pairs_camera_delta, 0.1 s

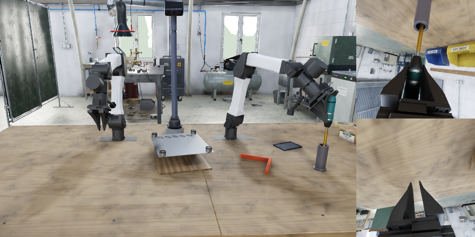R -328 42 1189, -2 99 -10, 100 1 -5, 18. L 579 5 1073, 49 76 -42, 78 -18 60, 33. Camera 502, 0 -96 -27

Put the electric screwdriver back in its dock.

R: position x=+0 y=+0 z=+0 rotation rx=+0.0 ry=-0.2 rz=+0.0 | L: position x=-2 y=+32 z=+10 rotation rx=+0.6 ry=+0.0 rz=+0.7 grip=-10
